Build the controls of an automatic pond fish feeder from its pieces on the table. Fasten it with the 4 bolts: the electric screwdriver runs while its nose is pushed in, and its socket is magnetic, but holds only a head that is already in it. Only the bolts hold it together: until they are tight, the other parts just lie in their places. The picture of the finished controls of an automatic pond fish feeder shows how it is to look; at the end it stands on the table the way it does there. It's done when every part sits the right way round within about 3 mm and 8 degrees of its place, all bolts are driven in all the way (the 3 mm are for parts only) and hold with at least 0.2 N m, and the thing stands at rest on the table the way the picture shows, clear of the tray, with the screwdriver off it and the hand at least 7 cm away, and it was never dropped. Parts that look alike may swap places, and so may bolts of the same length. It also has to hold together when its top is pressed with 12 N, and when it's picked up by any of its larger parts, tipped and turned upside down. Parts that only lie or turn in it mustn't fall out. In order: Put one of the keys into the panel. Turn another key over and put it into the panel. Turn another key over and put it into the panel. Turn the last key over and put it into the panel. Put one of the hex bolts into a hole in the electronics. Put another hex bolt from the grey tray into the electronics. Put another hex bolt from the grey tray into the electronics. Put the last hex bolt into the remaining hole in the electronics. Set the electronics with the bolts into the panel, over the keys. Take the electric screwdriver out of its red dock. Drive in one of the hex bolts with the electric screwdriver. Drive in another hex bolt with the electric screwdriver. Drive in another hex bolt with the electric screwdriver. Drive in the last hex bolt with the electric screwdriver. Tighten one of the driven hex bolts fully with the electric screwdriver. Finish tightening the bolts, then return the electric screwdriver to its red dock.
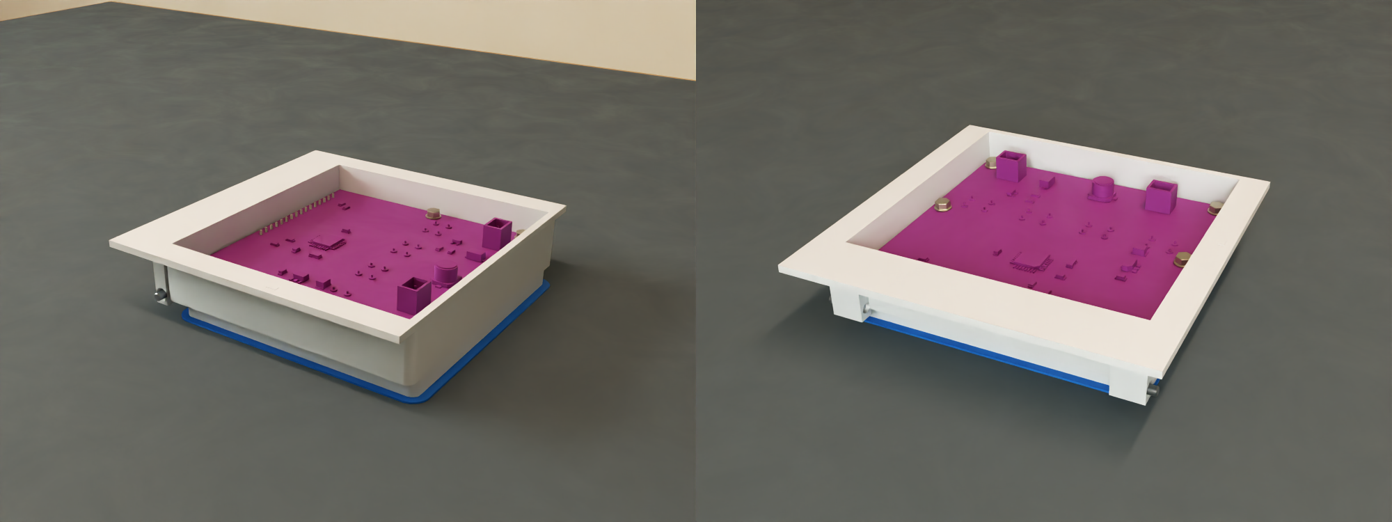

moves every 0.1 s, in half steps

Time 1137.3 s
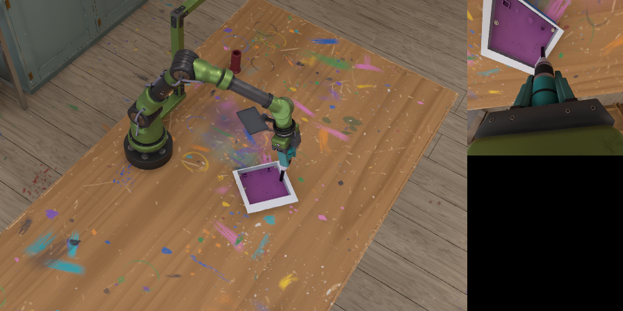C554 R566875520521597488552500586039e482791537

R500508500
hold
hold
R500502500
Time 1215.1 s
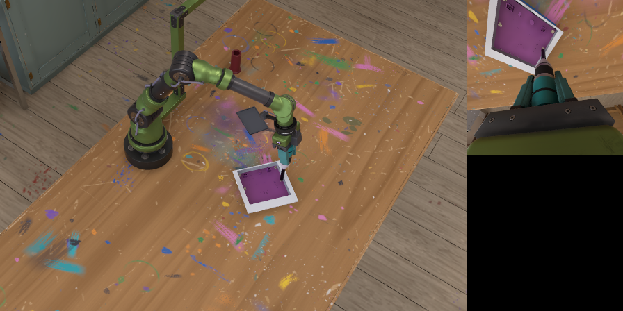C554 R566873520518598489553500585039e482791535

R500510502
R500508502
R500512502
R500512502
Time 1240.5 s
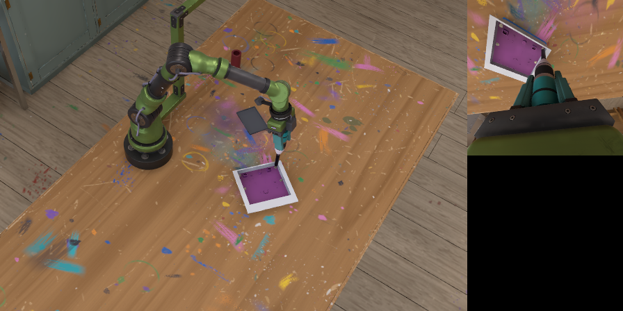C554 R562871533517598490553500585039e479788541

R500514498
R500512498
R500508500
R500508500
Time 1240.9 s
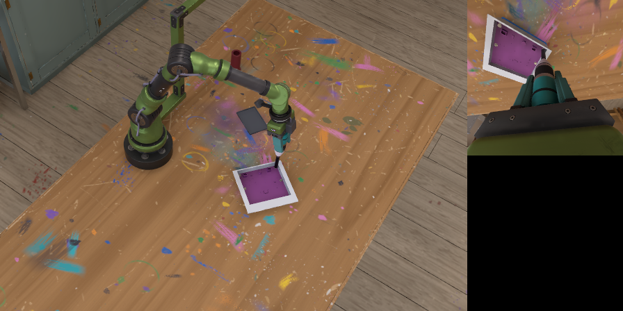C554 R562873533517598490553500585039e480789540

R498512500
R498514500
R500514502
R502512502
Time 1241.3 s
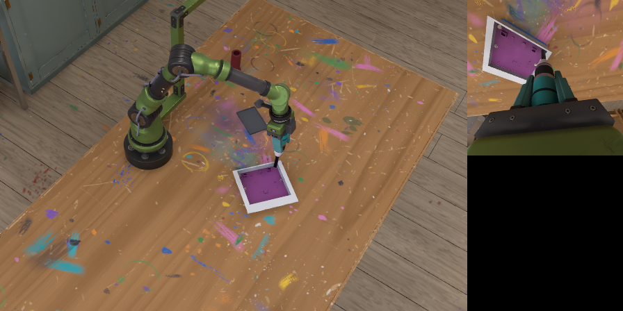C554 R562874534516598491553499585039e480789540

hold
hold
hold
hold
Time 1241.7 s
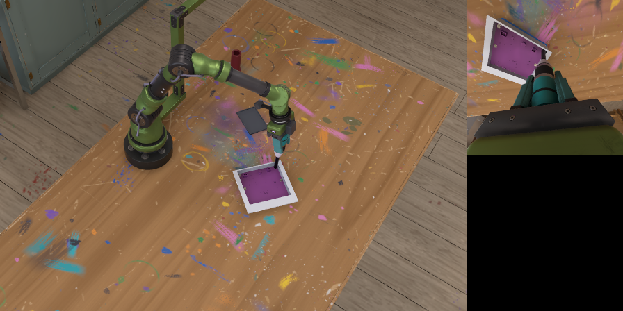C554 R562875533516598491552500585039e481789540

hold
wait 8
R500506498
R500500498
R500496500
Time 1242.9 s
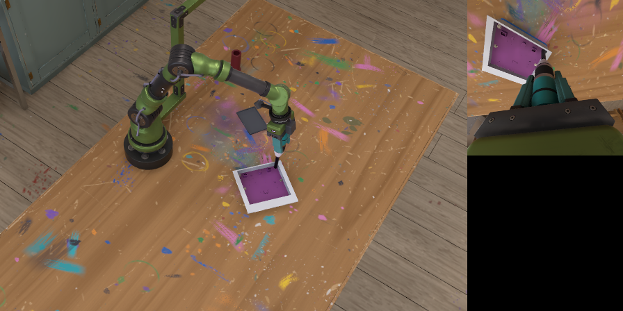C554 R562874533516598491553500585039e480789540

R500498498
hold
R500506498
R500510500
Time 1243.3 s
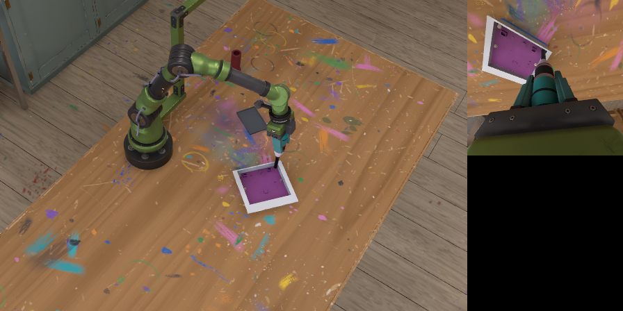C554 R562875533516598491553499585039e480789540

R500510500
R500510498
R500508498500502500500
hold
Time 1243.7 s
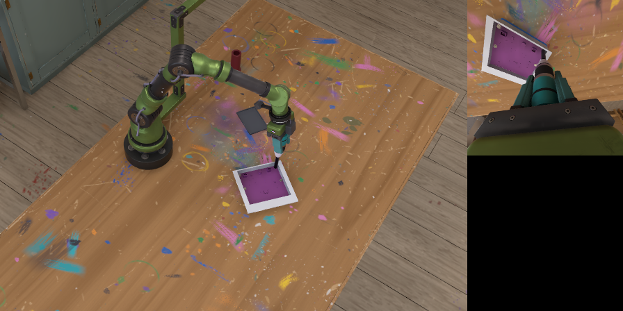C554 R562875533516598491552500585039e481789540

hold
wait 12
R500504498
R500498500
R500490500
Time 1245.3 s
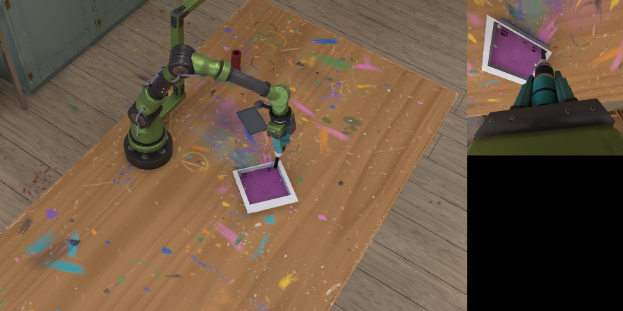C554 R562875533516598491553500585039e480789540

R498484498
R498474498
R498466498
R498466508
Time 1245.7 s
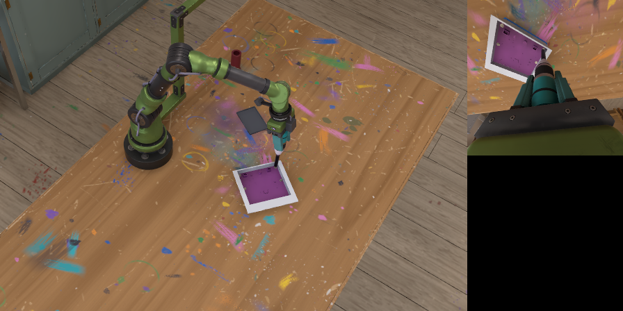C554 R561870533516598490553500585039e479788541

R497468524498500498500
R494474542497500495500
R489484555495500495500
R490494561495500495500
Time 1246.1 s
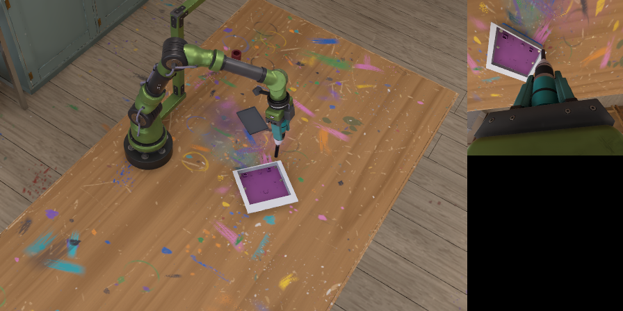C554 R560865541519597488553500585039e475786544

R492498551497500495500
R494500533
R497500516500500498500
R500500508
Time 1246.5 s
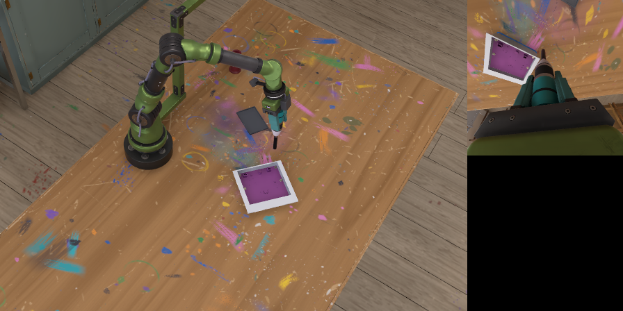C554 R559866549521597487553500585039e473785547

hold
hold
hold
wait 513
R500492502
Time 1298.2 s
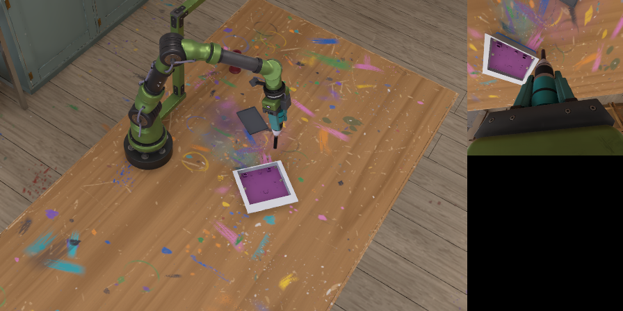C554 R559866549521597487553500585039e473785547

R501480504498498500500
R499470514498488500500
R494468529498472500500
R490472543498458498500
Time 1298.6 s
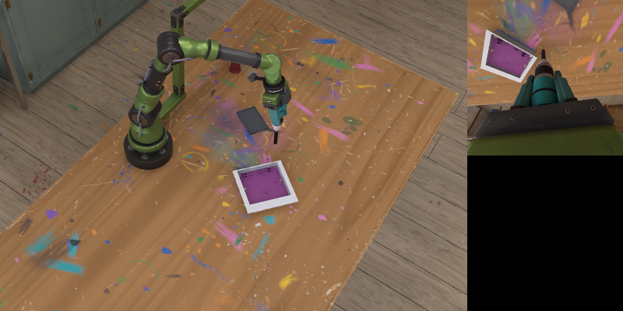C554 R559861553523597488544501590039e471785548

R486478552498450498500
R485482556498444498500
R485488556500444498500
R485490556500444498500
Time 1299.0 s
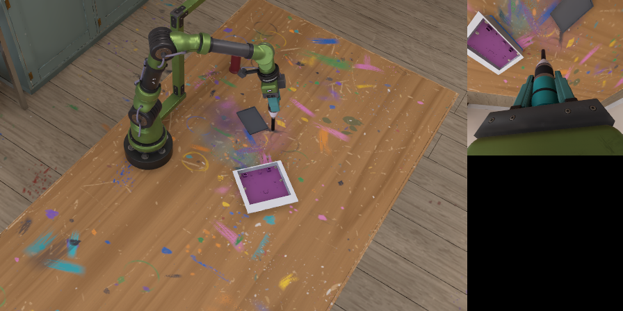C554 R556857564528596498505501600039e466783550

R483492556498444498500
R481494555498444498500
R483494556500444498500
R485494556501444496500
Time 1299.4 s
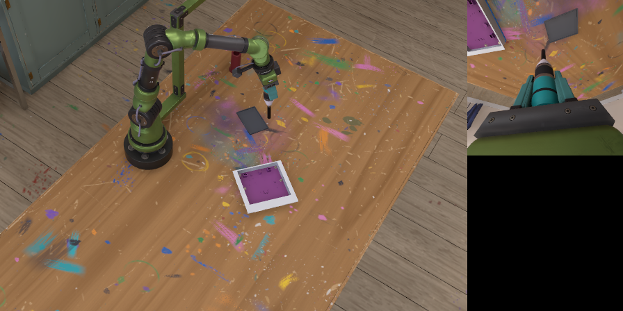C554 R552856576528596509463502593039e463783551

R483494558501444496500
R481494557500446498500
R481494557500446498500
R483492558501444496500
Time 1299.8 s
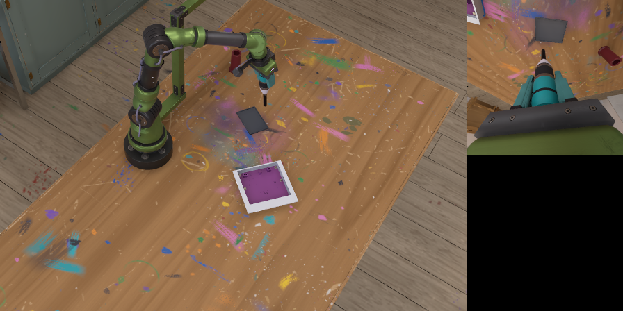C554 R548855589523595520429503570039e463783552

R485492558503444496500
R484492560502444498500
R483494558502444498500
R483492558502444498500
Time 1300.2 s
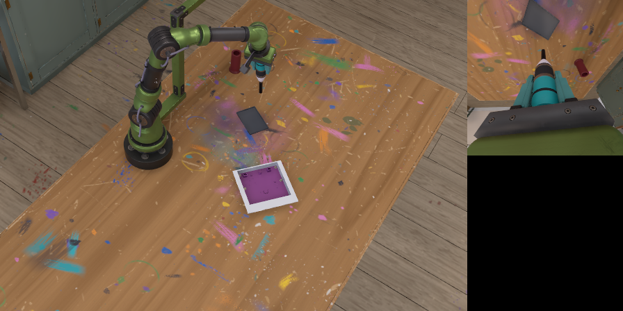C554 R544854602514594530406503534039e467784551

R485490556502444498500e541512488
R487490557502446498500
R487494559502446498500
R484494560504444499500
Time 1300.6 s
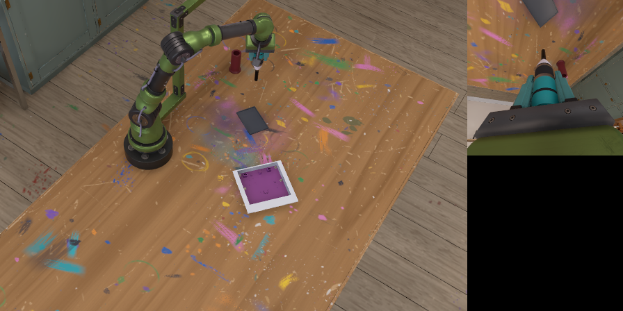C554 R541853615501594534400504493039e478787550

R484492560504444499500
R484490562504446499500
R479492565504446501500
R479496569502448502500
